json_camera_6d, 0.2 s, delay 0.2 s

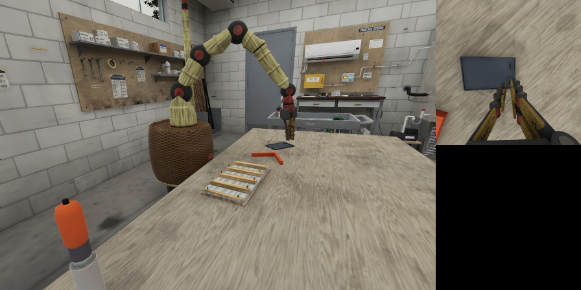R 436 -50 1199, 15 93 34, 88 -28 38, 10. Base. Camera 1141, -3 -95 -29
{"arm": {"position": [0.436, -0.050, 1.199], "rotation": [-0.445, -0.248, 0.861, 0.883, -0.282, 0.376], "gripper": 0.010}, "base": [0.000, 0.000, 0.000]}

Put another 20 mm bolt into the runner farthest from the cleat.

{"arm": {"position": [0.441, -0.034, 1.209], "rotation": [-0.425, -0.257, 0.868, 0.891, -0.288, 0.351], "gripper": 0.010}, "base": [0.000, 0.000, 0.000]}
